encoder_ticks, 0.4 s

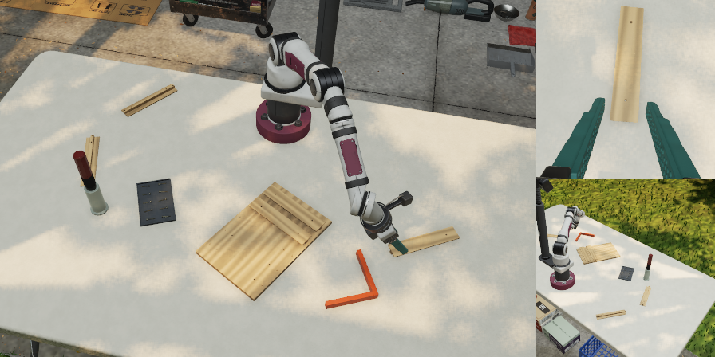R joints -31 63 62 17 71 50, 388 379 55, -27 45 -85, 86 51 0, 48. Camera 1215 227 1241, -62 -14 -77, -23 97 1
1699,2769,2752,2246,2861,2612,48

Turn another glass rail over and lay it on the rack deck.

1556,2760,2698,2015,2826,2905,54
